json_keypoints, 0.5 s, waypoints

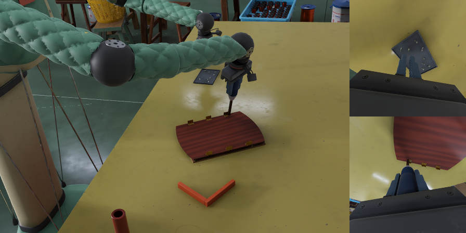R 825 126 927, -17 28 -94, -55 -82 -15, 36. L 622 556 816, -1 0 -100, 63 -78 0, 9. Camera 1040 -1172 1655, -28 80 -54, 96 28 -9
{"right": {"points": [845.1, 92.1, 1040.2, 840.0, 149.1, 931.1, 809.2, 103.5, 922.9]}, "left": {"points": [623.3, 556.6, 936.5, 631.6, 545.0, 816.4, 613.2, 567.7, 816.5]}}

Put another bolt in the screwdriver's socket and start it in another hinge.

{"right": {"points": [797.8, 145.9, 1058.2, 798.8, 162.0, 938.8, 787.9, 145.2, 938.1]}, "left": {"points": [623.3, 556.4, 900.3, 632.7, 544.5, 780.3, 613.4, 567.0, 780.3]}}
